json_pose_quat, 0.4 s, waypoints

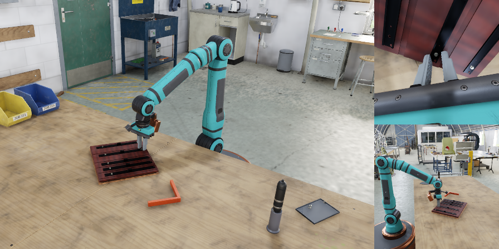R 546 -132 38, 0 -5 -100, 2 -100 5, 20. Base. Camera 1671 808 858, -77 -47 -43, -54 84 5
{"arm": {"position": [0.546, -0.132, 0.038], "rotation": [0.023, 1.000, 0.008, -0.002], "gripper": 0.020}, "base": [0.000, 0.000, 0.000]}

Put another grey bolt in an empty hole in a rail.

{"arm": {"rotation": [0.022, 1.000, 0.006, -0.002], "gripper": 0.016}, "base": [0.000, -0.001, 0.000]}
